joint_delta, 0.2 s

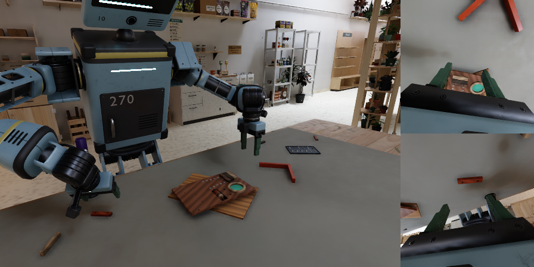R joints 100 47 -110 100 -63 75 67, 346 -212 81, -56 26 -78, -42 -91 0, 84. L joints 52 55 -35 113 64 -103 125, 426 343 123, 0 0 -100, 100 -8 0, 67. Torso joints 458. Base. Camera 1024 -274 472, -80 51 -31, 55 84 -3

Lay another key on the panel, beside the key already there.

R482532484490535454502500 L504501503504502497502500 T498 B500500500
